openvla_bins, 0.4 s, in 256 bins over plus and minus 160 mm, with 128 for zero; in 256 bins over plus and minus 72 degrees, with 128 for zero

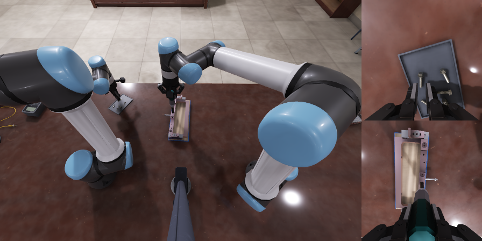R -48 -136 805, 0 50 86, -100 -1 0, 29. L -421 -155 1006, 0 49 87, 68 64 -36, 13. Camera 847, 0 -50 -87

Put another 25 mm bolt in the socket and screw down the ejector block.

128 128 129 128 128 128 57 128 129 130 128 128 128 39
